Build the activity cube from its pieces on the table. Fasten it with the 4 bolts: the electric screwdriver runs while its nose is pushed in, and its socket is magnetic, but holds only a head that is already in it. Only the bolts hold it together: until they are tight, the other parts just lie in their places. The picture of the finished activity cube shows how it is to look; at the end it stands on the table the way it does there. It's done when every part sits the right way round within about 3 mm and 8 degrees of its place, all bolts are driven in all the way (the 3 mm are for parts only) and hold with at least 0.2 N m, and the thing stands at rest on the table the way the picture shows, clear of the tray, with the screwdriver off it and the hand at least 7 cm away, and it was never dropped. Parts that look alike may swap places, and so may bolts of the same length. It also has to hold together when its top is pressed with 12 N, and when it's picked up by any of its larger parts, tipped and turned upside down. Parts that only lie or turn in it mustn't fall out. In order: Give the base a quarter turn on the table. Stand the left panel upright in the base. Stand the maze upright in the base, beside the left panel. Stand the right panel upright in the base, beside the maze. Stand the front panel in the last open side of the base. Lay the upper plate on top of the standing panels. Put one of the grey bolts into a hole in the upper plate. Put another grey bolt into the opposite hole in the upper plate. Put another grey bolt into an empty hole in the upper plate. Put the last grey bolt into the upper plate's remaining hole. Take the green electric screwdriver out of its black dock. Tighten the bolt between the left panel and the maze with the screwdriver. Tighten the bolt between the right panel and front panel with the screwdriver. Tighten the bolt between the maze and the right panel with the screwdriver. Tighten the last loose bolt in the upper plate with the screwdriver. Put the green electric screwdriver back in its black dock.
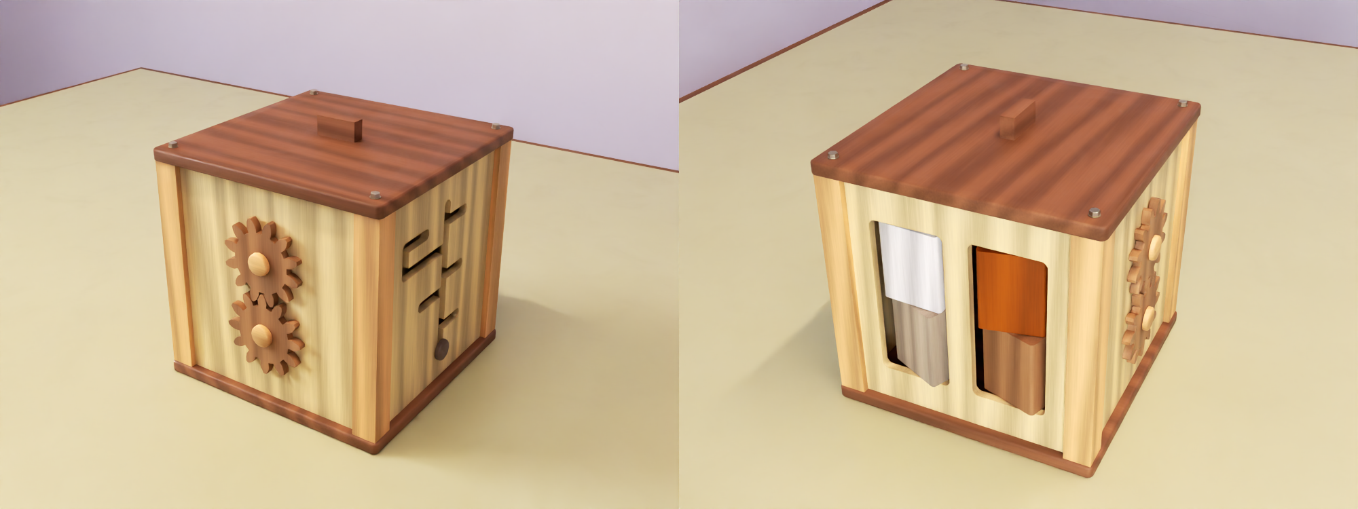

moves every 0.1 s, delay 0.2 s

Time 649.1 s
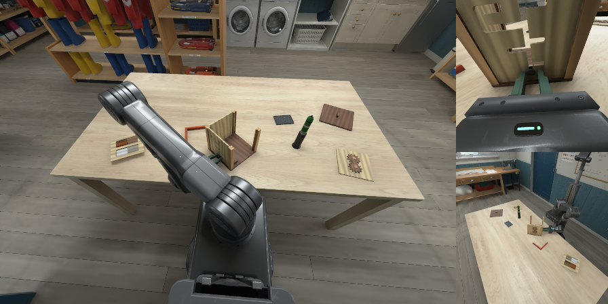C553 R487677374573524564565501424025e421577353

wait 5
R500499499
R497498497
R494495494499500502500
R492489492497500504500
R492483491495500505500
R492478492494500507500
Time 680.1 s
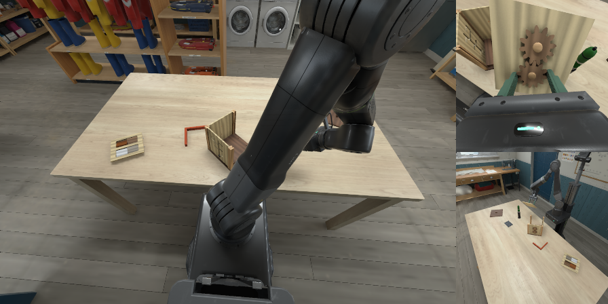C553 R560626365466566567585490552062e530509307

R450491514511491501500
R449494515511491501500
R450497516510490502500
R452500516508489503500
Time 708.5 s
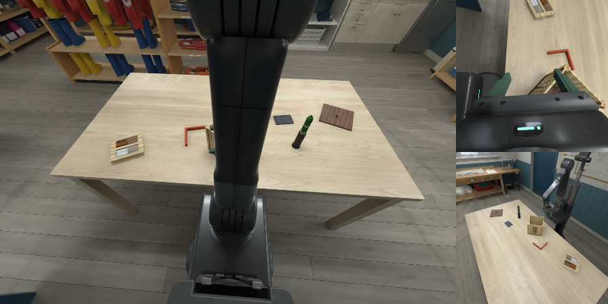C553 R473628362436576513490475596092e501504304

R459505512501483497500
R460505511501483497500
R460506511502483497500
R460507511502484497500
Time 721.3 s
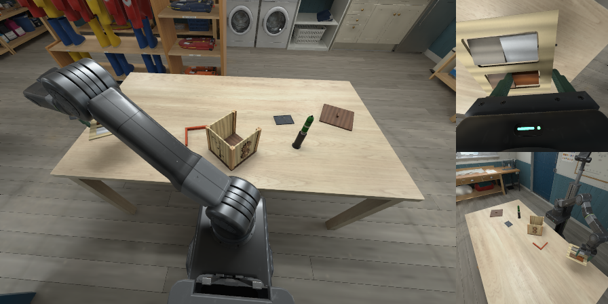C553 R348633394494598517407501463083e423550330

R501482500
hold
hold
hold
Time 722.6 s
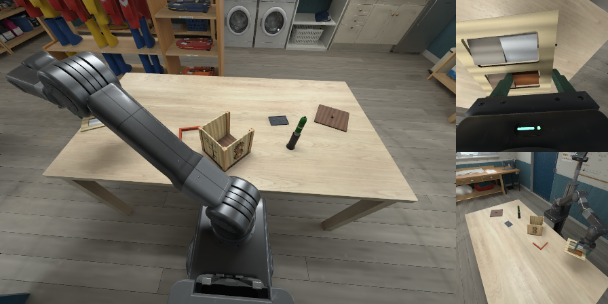C553 R349625394494598517407501463083e425548329

B514442500
B515438500
B515436500
B515435500
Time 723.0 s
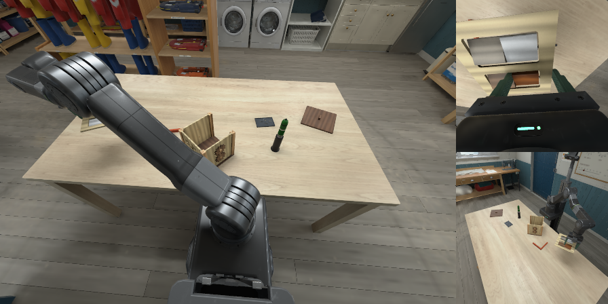C553 R349625394494598517407501463083e428548330

B515434500
B516435500
B515437500
B514440500
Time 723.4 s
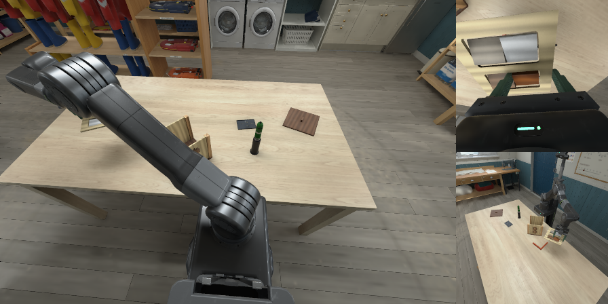C553 R348625394494598517407501463083e427548330

B513445500
B512450500
B510456500
B509464500
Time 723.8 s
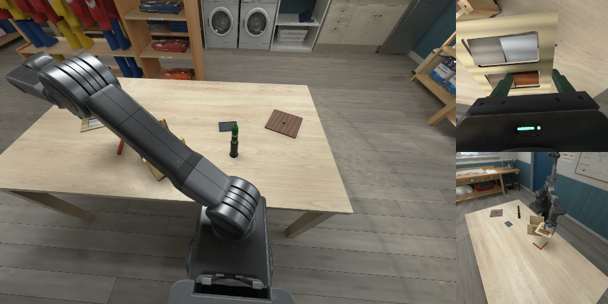C553 R348625394494598517407501463083e426548330

B507472500
B505479500
B503487500
hold
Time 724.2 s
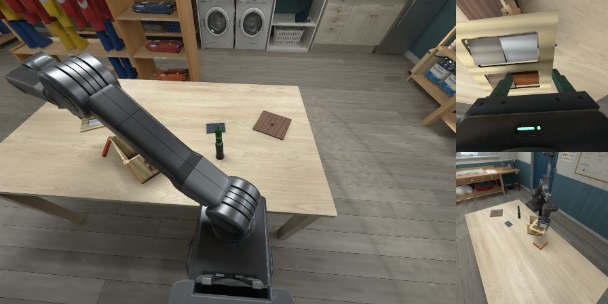C553 R348625394494598517407501463083e424549329

hold
hold
hold
hold
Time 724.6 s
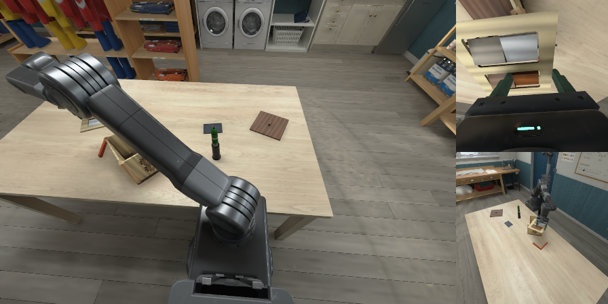C553 R348625394494598517407501463083e424548329

hold
hold
hold
hold
hold
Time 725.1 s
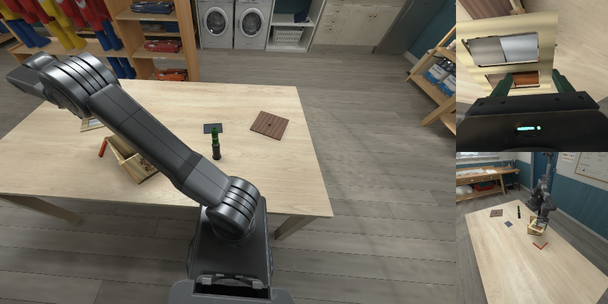C553 R348625394494598517407501463083e424548329

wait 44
R505496498499499503500
R512491495497497507500
R520486493495496510500
R525483492493496512500
R526481492491495514500
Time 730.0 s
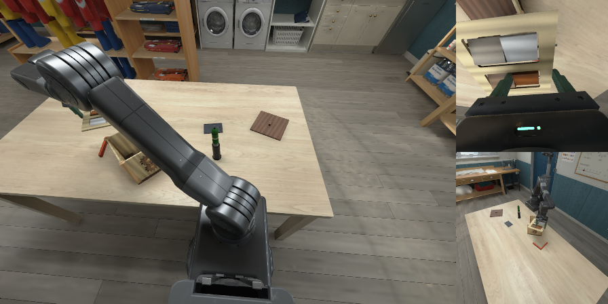C553 R354621392482598511410488459083e431539328

R527480492490495514500
R528481492490496514500
R528483492490496514500
R528486492489495514500
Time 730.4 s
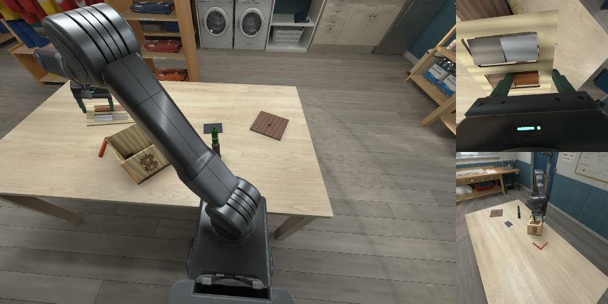C553 R364614389462593497417465456083e447527328

R528488492489495513500
R527491492489495513500
R526493491490495514500
R526495491490495515500
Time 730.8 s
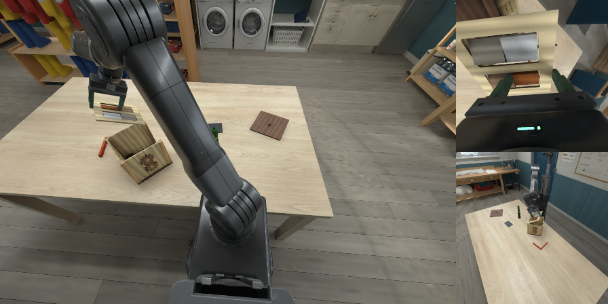C553 R376609386444581480430441459083e459521330

R526496492490495515500
R525499492491495515500
R523501492491496514500
R521501493492497513500
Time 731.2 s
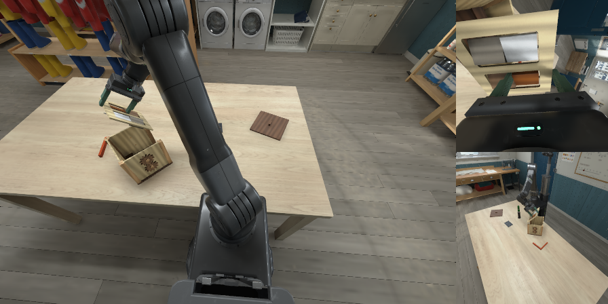C553 R388608382428559464452420465083e467519335

R518500495494498512500
R512499496496499508500
R506499498498499503500
R502499498500499501500
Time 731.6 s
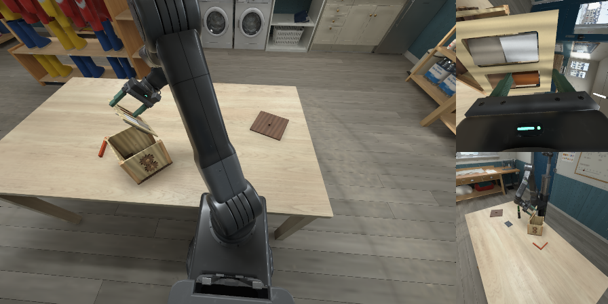C553 R394608381421545458465411471083e471521340

hold
hold
hold
hold
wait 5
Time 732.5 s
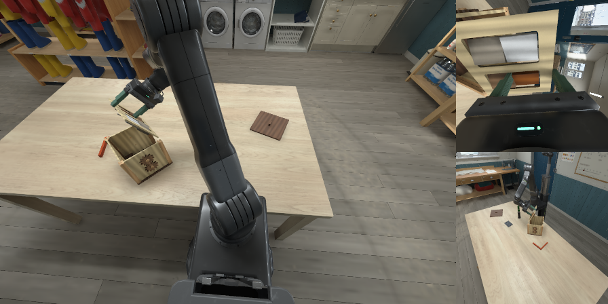C553 R394608381421544458466411470083e471521340

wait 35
R501499499
R501501500499500499500
R501504500498500498500
R500505499498500498500
R500504499
R501502499
R501502499
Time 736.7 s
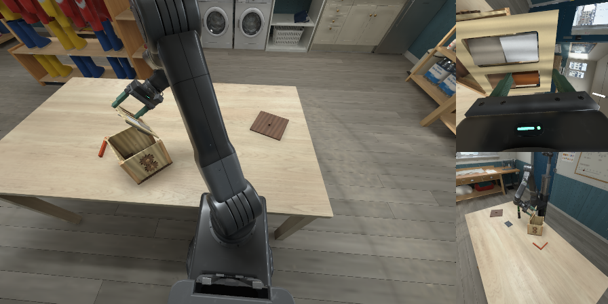C553 R394611381422545456464411473083e470522342

R501502498500499500500
R501502498
R501500499
R500499500
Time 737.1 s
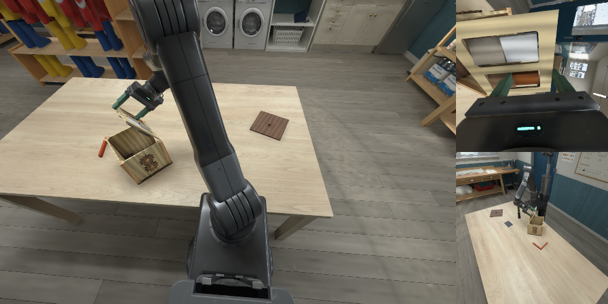C553 R394612381423545456464411472083e469523342

R500499501
hold
R501500499501500501500
R501501498502500502500
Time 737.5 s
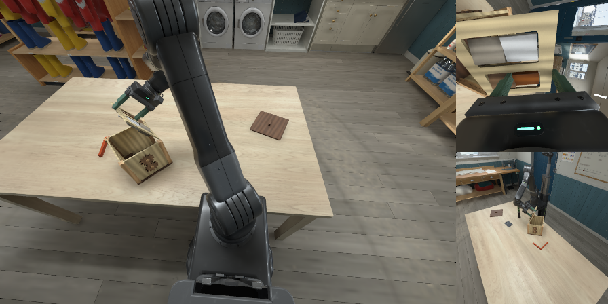C553 R393612381423545456464411473083e469523343

R501501498502501502500
R501500498502501502500
R501500499
hold
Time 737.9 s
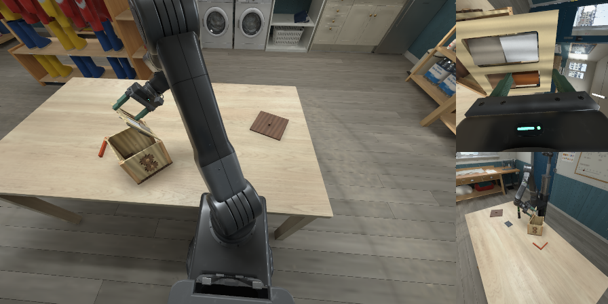C553 R393613381421545457465411471083e470523342

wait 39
R501499499500500501500
R502498500499500502500
R503497501497500504500
R506496503495500506500
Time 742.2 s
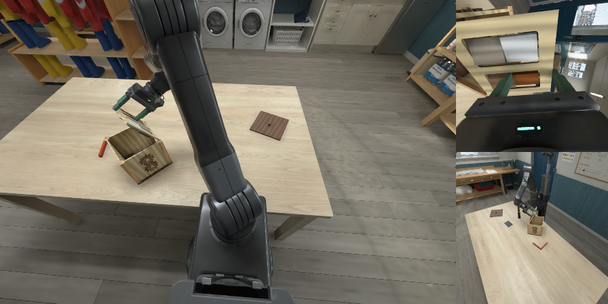C553 R394613380421544458466411471083e470523343

R507495505494500508500
R507495505493500508500
R507496504493500507500
R508496505493500508500
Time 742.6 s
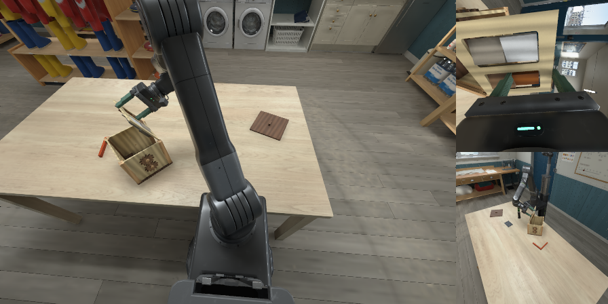C553 R396611382417533454474406478083e471526348

R509496506493500509500
R509497506492500509500
R509498506492500509500
R509500506492500509500
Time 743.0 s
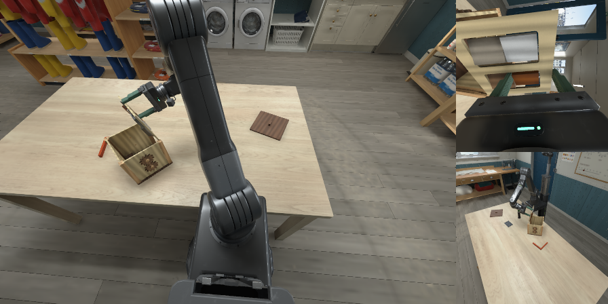C553 R400610386414518452486402488083e473530354

R509501506493500508500
R506501504495500505500
R503500501498500503500
R502499499
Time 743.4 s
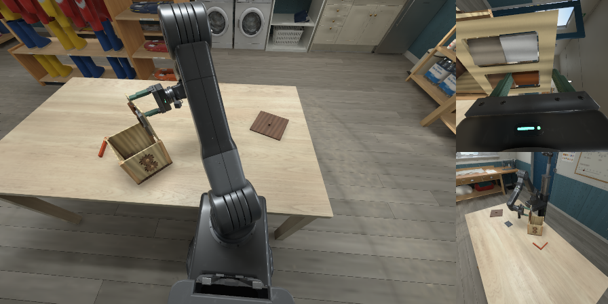C553 R403610389413503450498400499083e474536361

hold
R501499499
hold
hold
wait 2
